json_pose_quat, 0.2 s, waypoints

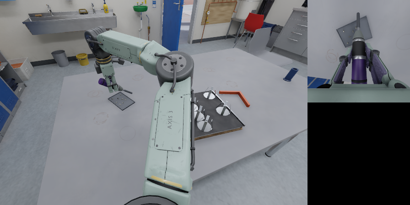R 825 187 140, 9 -1 -100, -92 -39 -8, 32. Base. Camera 240 -4 546, 74 -3 -67, -4 -100 0
{"arm": {"position": [0.825, 0.187, 0.140], "rotation": [0.024, -0.833, 0.552, -0.040], "gripper": 0.032}, "base": [0.000, 0.000, 0.000]}

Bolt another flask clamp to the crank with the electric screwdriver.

{"arm": {"position": [0.833, 0.231, 0.116], "rotation": [0.006, -0.840, 0.533, -0.102], "gripper": 0.020}}
